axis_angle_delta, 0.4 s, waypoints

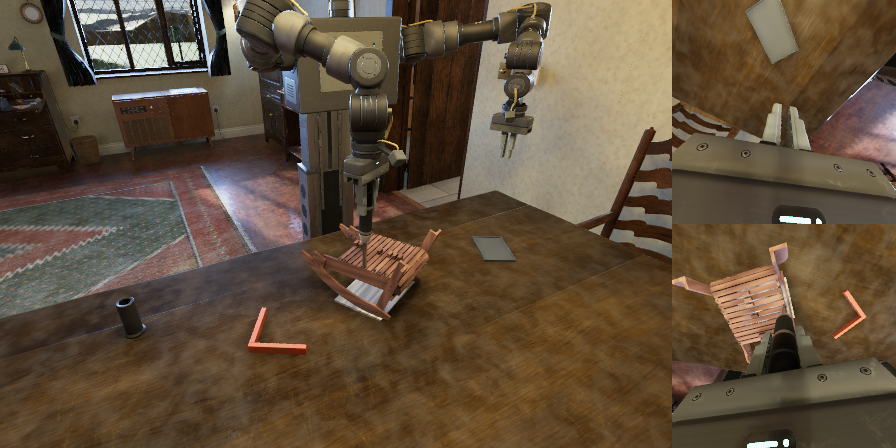R 606 -188 293, 1 0 -100, 50 -87 0, 30. L 430 401 283, 0 0 -100, -92 -40 0, 9. Base. Camera 1287 -552 657, -81 34 -47, 40 92 -2

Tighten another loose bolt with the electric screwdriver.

right position: -0.3 -2.0 0.0; rotation: 0.99 -0.13 0.00 6.3; gripper: 0.0
left position: 0.1 0.0 0.0; gripper: 0.9
base: 0.0 0.0 0.1
